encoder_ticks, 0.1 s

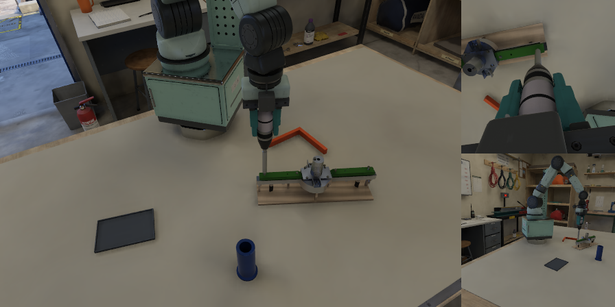R joints -45 26 7 119 -5 36 37, 257 289 228, 0 0 -100, 32 -95 0, 37. Camera 799 422 670, -68 -28 -68, -32 94 -7
1537,2341,2130,3402,1992,2454,2472,37

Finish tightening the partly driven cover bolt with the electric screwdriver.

1536,2343,2130,3402,1992,2452,2473,27
